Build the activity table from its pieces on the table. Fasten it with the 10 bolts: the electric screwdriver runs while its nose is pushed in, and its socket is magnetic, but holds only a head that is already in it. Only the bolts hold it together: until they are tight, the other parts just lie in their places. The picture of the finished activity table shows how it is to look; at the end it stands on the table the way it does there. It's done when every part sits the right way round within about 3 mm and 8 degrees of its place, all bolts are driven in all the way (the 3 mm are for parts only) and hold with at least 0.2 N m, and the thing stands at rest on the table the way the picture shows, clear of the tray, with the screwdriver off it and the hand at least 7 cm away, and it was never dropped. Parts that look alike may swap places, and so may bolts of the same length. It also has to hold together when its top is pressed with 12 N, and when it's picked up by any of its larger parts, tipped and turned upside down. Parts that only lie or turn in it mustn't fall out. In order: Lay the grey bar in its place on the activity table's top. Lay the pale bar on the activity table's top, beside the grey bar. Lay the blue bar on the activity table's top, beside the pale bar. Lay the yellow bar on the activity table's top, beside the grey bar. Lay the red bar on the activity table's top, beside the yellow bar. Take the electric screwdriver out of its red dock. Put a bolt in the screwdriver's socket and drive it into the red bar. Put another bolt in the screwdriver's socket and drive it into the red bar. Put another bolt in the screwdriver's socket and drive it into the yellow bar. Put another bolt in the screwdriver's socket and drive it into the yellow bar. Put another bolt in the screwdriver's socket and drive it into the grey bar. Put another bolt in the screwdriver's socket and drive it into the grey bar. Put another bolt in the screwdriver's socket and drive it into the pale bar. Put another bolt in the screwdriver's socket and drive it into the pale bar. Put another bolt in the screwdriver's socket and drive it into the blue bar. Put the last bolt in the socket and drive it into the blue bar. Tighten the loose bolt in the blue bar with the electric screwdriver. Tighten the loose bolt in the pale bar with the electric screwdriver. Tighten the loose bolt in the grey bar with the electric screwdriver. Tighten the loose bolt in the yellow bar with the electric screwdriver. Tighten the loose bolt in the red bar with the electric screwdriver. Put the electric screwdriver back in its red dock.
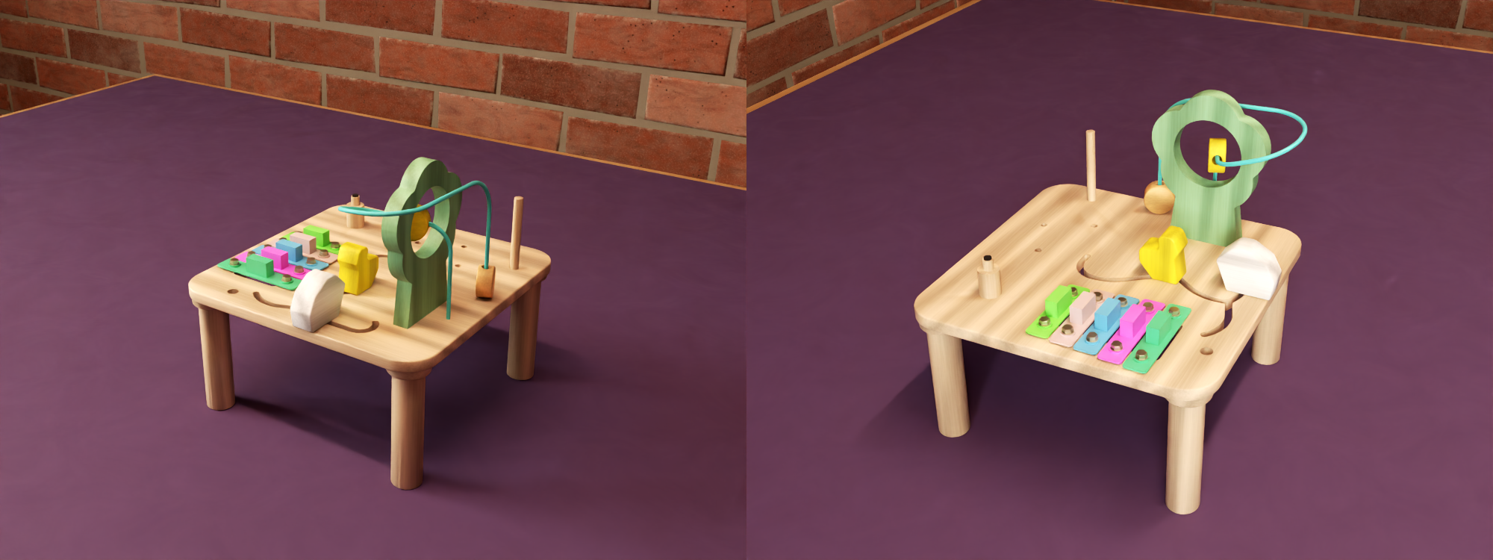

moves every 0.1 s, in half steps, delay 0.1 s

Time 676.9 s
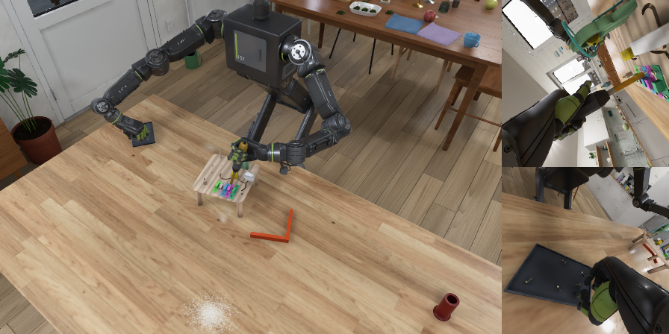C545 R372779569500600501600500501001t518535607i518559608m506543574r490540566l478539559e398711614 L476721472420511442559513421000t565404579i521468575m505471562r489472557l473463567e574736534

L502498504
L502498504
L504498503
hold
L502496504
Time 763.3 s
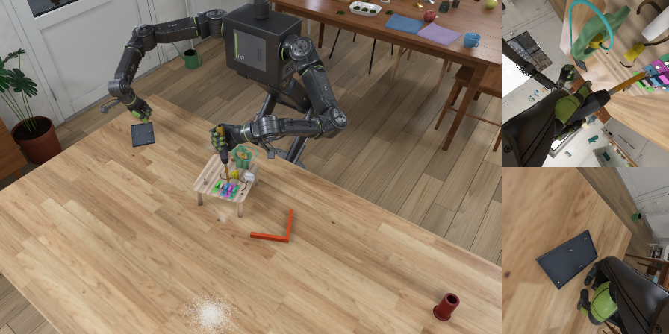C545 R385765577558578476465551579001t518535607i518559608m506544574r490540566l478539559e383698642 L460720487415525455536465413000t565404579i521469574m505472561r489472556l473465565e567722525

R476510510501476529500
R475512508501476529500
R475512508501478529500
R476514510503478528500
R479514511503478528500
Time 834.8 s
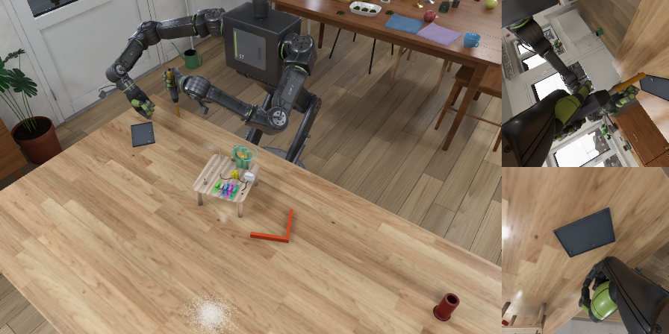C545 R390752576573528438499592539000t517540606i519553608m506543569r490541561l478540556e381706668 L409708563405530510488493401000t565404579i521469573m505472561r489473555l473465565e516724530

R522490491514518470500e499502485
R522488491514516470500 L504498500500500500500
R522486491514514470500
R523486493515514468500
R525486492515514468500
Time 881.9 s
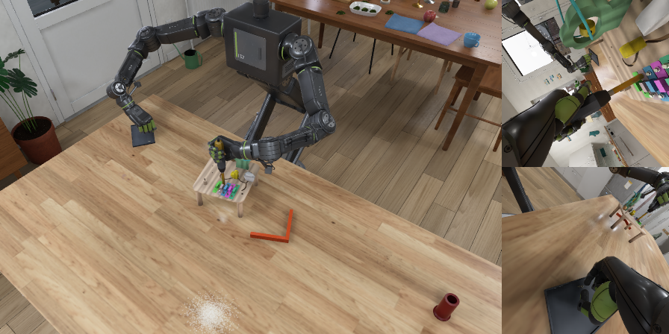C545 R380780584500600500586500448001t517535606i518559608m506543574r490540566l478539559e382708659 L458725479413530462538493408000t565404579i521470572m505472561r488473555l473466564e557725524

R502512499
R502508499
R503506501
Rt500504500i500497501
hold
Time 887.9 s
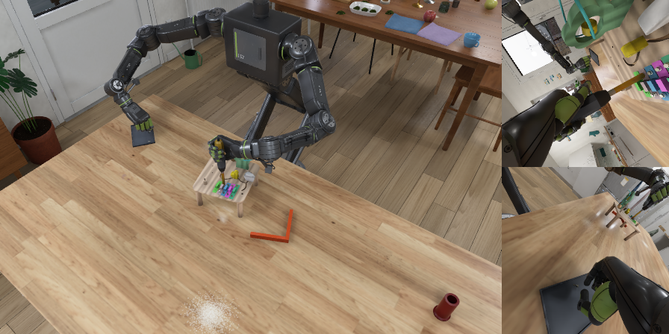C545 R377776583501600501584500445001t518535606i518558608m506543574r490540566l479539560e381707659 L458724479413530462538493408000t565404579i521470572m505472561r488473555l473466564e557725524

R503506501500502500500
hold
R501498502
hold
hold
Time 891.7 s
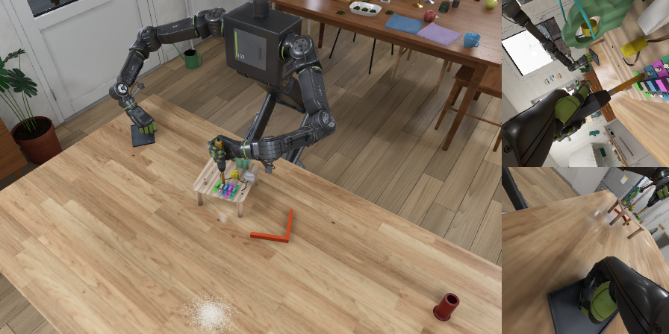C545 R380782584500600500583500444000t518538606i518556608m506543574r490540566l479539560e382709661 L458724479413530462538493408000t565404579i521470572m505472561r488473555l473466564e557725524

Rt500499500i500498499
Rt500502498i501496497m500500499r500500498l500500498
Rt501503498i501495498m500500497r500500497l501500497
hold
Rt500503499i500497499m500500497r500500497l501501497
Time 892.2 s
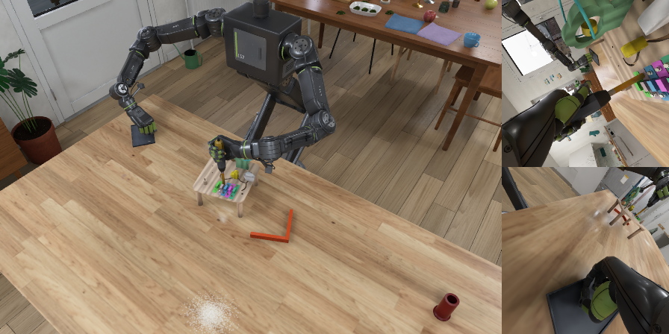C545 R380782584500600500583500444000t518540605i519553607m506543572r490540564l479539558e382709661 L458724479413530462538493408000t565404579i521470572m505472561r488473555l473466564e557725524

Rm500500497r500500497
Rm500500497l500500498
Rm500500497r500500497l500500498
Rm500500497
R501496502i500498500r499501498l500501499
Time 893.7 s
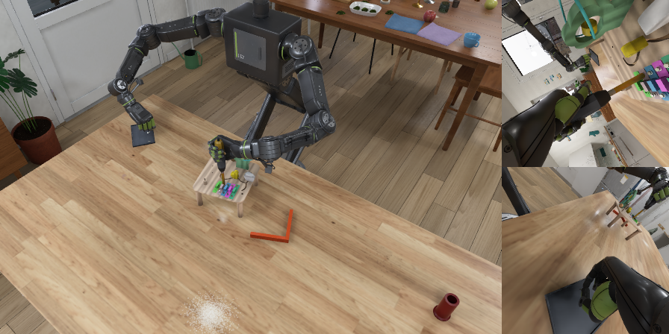C545 R380778585500600500583500444000t517540606i519552607m506544568r490541561l479540555e381707662 L458724479413530462538493408000t565404579i521470572m505472561r488473555l473466564e557725524

R487500491t501499500i500502500m500500502r500500502l500500502
R484500490t500496500i499505500m500499504r500498503l500499504
R490500494t500495500i499506500r500498503l500498503
Rm500500502r500499503l500499503
Rm500501502l500500501
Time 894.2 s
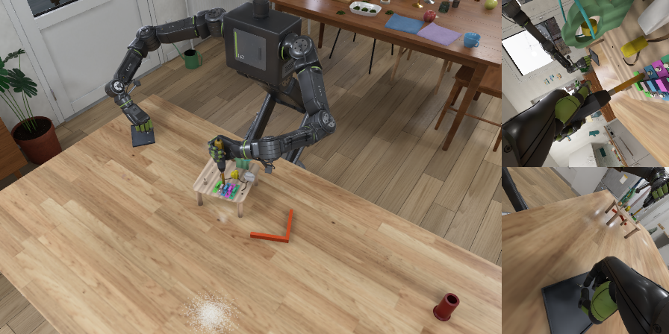C545 R377778583500600500583500444000t517537606i519557608m507543572r490540564l479539558e382708659 L458724479413531462538493408000t565404579i521470572m505472561r488473555l473466564e557725524

Rr500501501
hold
hold
R503498501
hold
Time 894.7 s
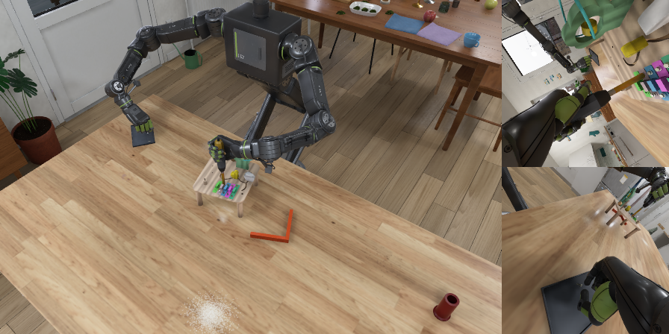C545 R377778583500600500583500444001t517535606i518559608m507544574r490540566l478539560e382708659 L458724479413530462538493408000t565404579i521470572m505472561r488473555l473466564e557725524

hold
hold
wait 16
R500490500500496500500
R500480500500490500500
R502488499500488500500
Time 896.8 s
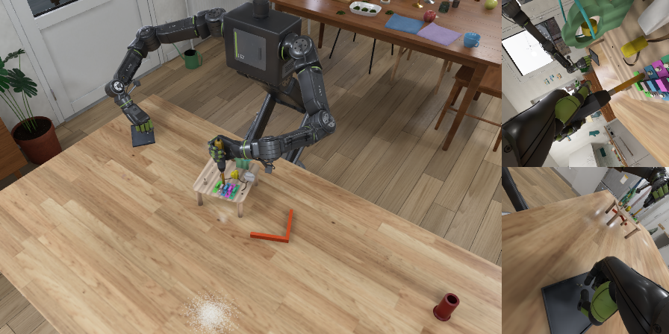C545 R377778583500600500583500444001t517535606i518559608m507544574r490540566l478539560e382708659 L458724479413530462538493408000t565404579i521470572m505472561r488473555l473466564e557725524

R502510499500490500500
R502518499500492500500
hold
hold
hold
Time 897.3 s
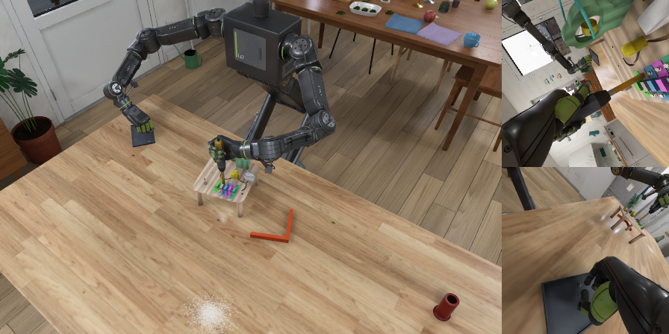C545 R377779583500600500588500452001t517535606i518559608m507544574r490540566l478539560e382709656 L458724479413531462538493408000t565404579i521470572m505472561r488473555l473466564e557725524

hold
R501498502
hold
hold
hold
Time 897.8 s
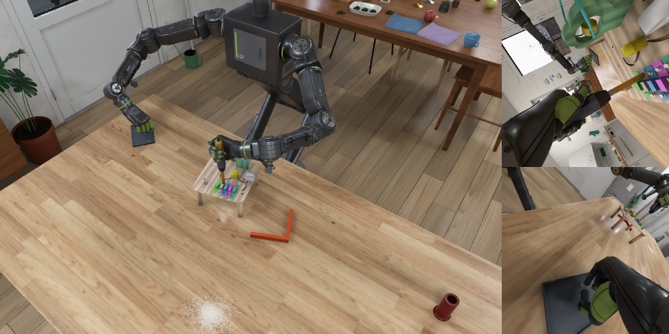C545 R377779583500600500588500452001t517535606i518559608m507544574r490540566l478539560e382709656 L458724479413530462538493408000t565404579i521470572m505472561r488473555l473466564e557725524

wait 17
R506502504500502500500
R516508510500504500500
R518512513500504500500
R511514508
R505514502
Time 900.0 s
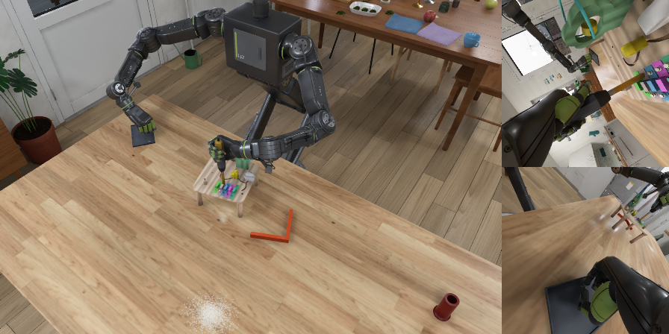C545 R379780584500600500587500450001t517535606i518559608m507544574r490540566l478539560e382709659 L458724479413530462538493408000t565404579i521470572m505472561r488473555l473466564e557725524

R502510499
hold
hold
hold
Rt500505500i500496501
hold
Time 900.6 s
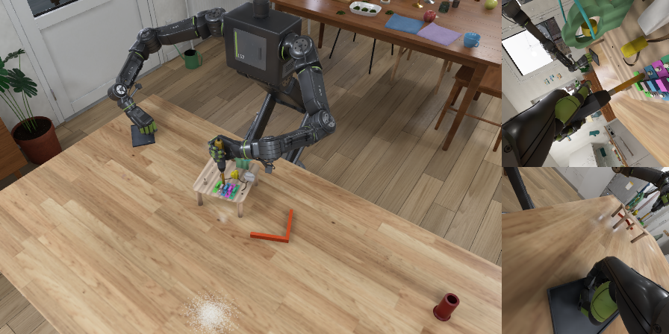C545 R379782584501600500586499450001t517535606i518558607m507544574r490540566l478539560e382710659 L458724479413530462538493408000t565404579i521470572m505472561r488473555l473466564e557725524

Ri500496500
R499504503501502502500t500503500i501495499
Ri501495499
Rt500503500
Rt500501499i500498499
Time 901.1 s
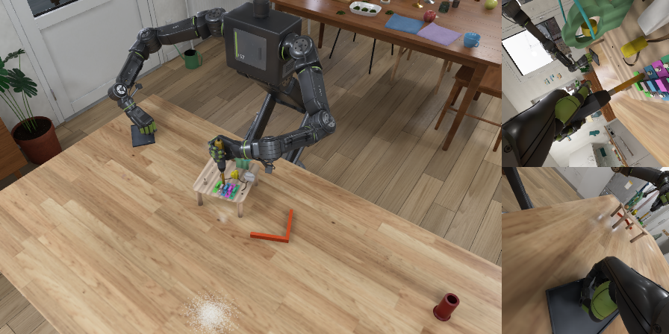C545 R380782584501600500586499449000t517540607i519554608m507544574r490540566l478539560e382710659 L458724479413530462538493408000t565404579i521470572m505472561r488473555l473466564e557725524

Rt501503498i501497498m500500497r500500497l501500497
hold
Ri501496498m500500497r500500497
Rm500500497r500500497l500500498
R500496504m500500497l500500498
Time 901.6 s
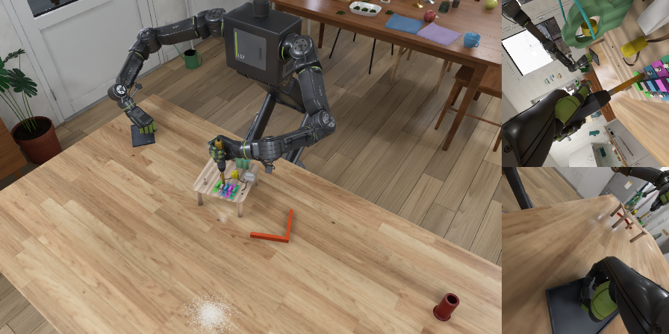C545 R379782584501600500586499449000t518541606i519554608m507544571r490540563l479539557e382710659 L458724479413530462538493408000t565404579i521470572m505472561r488473555l473466564e557725524

R500486504t500502499i500497499m500500497r500501497l500501498
R501478502
R502476499r500501499
R502482499t500502499i500498499r500501500
Rm500500501r500500501
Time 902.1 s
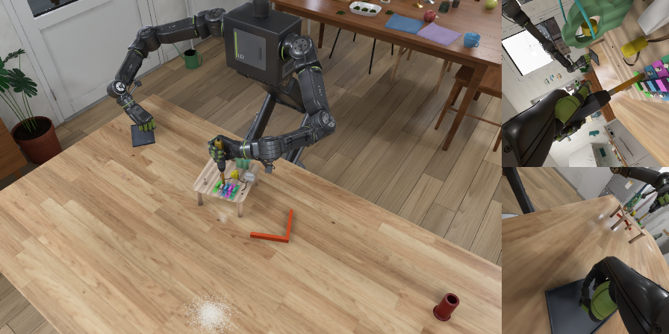C545 R379778584500600500586500449000t518540607i519553608m507544567r490541560l479540554e382708660 L458724479413531462538493408000t565404579i521470572m505472561r488473555l473466564e557725524

Rl500500501
hold
Rr499500501
Rm500500501
Rt500501499
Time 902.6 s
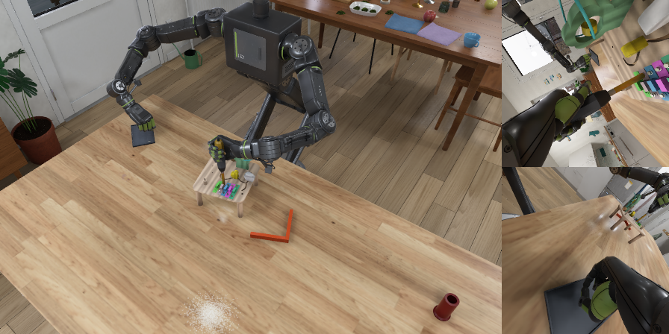C545 R379778584500600500586500449000t518540607i519553608m507544568r490541561l479540555e382708660 L458724479413530462538493408000t565404579i521470572m505472561r488473555l473466564e557725524

hold
hold
hold
hold
hold
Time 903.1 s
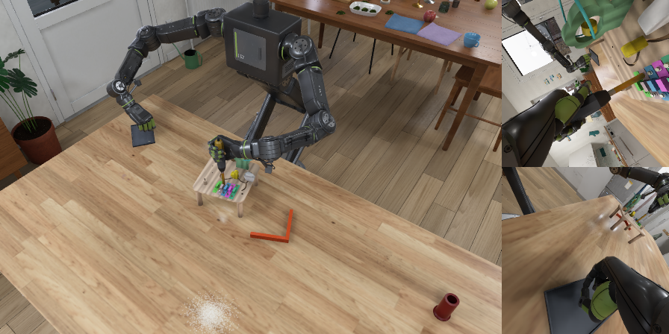C545 R379778584500600500586500449000t518540606i519553608m507544569r490541561l478540555e382708660 L458724479413530462538493408000t565404579i521470572m505472561r488473555l473466564e557725524

R501494502496498502500 L503500501
R501488502491492505500 L505496502
R502480504486488507500 L498496505496500493500
R502472504480484510500 L481502512492500479500
R505470504475480513500 L468506516489500470500
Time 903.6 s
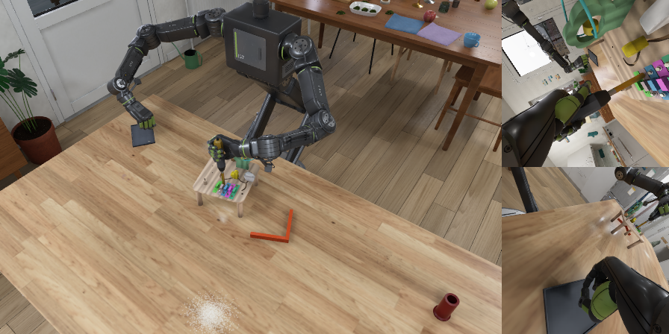C545 R379775584496600492589500455000t518540606i519553608m507544569r490541561l478540555e381707662 L457724479414533462537490408000t565404579i521470573m505472561r489473555l473466564e557725524

R511472499472478512500 L463508519486500464500
R518476495471478510500 L463510519488500463500
R521476494471478508500 L464514518488500463500
R522478495471478508500 L472508516489500470500
R523478493470478506500 L488492511
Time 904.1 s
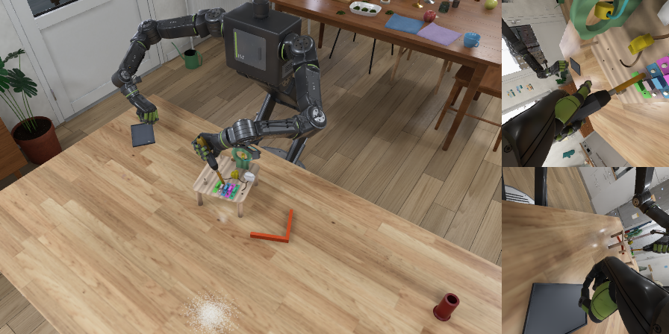C545 R383768582491593465597500474000t518540606i519553608m507544569r490541561l478540555e382706671 L447729483427553457531469410000t565404579i521470573m505472561r489473555l473466564e548717520

R522478491470480506500 L501472506498500496500
R524478490471480504500 L505458509501504502500
R524476490471478504500 L500454522501508506500
R524476490470478502500 L490462543502510508500
R522474491469478500500 L483476556502512508500e503504501
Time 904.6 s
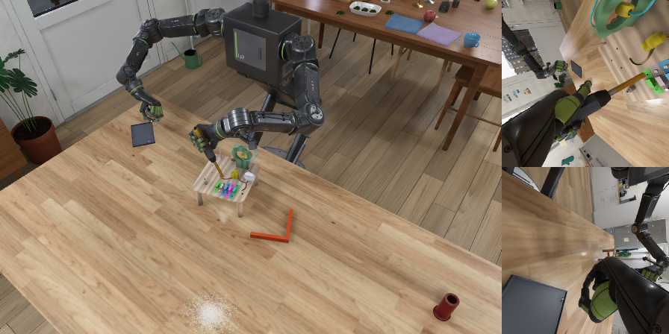C545 R389762578496579439600500494000t518540606i519553608m507544569r490541561l478540555e383707676 L446722487426553459527467409000t565404579i521470573m505472561r489473555l473466564e545713519

R522474491470478499500e502504504 L479482560502512508500
R522476491470478499500 L478484563502512508500
R521474489470478498500 L477484565502512508500
R523478488469478496500 L478488563502510508500
R525478487470478493500 L477486561502510508500
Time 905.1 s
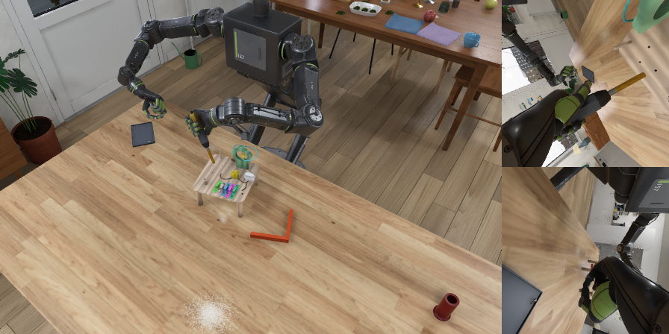C545 R395755575512559420599500514000t518540606i519553608m507544569r490541561l478540555e383709677 L439718504418547468520470407000t565404579i521470573m505472561r489473555l473466564e545715520

R524478486470478493500 L477488561502512508500
R522478486470478493500 L478488558504512507500
R520480487471478492500 L479488556504510507500
R520480487472478489500 L479486556505510509500
R523478488472478489500 L477488557505512509500
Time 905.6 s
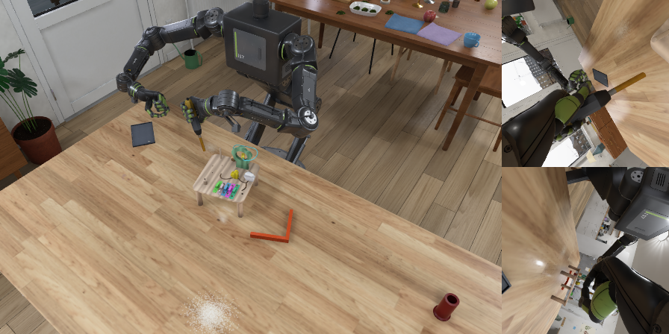C545 R401749570533534412594500535000t518540606i519553608m507544569r490541561l478540555e384715673 L432715520412541477513474404000t565404579i521470573m505472561r489473555l473466564e541719521

R526478489471480488500 L474490556504512507500
R526478489473480487500 L476488555505512506500
R524478490475478486500 L478486554505512506500e476504506
R525476487475478486500 L480486553505510506500
R527480486477480485500 L480486553505510506500
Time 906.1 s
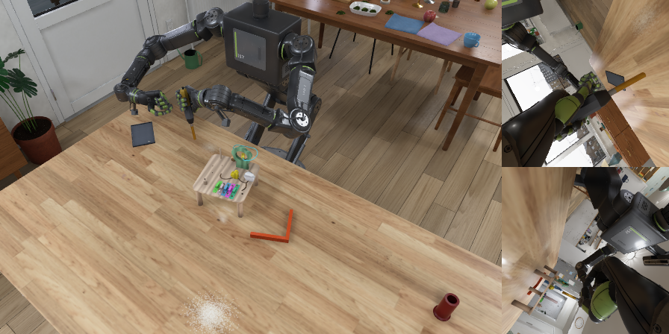C545 R408742568553506415585500553000t518540606i519553608m507544569r490541561l478540555e386722664 L425712535407536488504478402000t565404579i521470573m505472561r489473555l473466564e534722523

R528484484482484487500 L479486556507512505500
R528486475489492492500 L477488552506512504500
R525490474 L476490550506510504500
L477490552506510504500
L475492553508510503500
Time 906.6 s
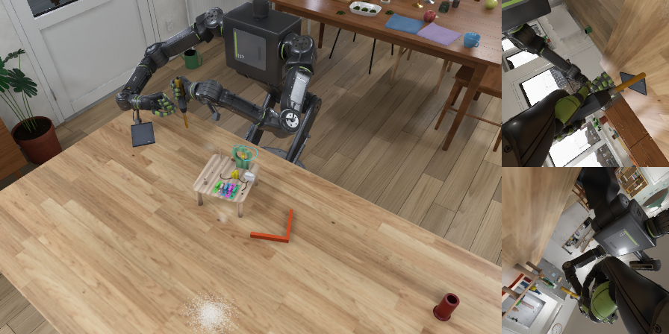C545 R414739562560492421579500561000t518540606i519553608m507544569r490541561l478540555e388726654 L418709549405532499495484401000t565404579i521470573m505472561r489473555l473466564e526724526

L473492552510510502500
L472492546509508500500e464498514
L474492538509508500500
L481492525
R504498500 L493496513
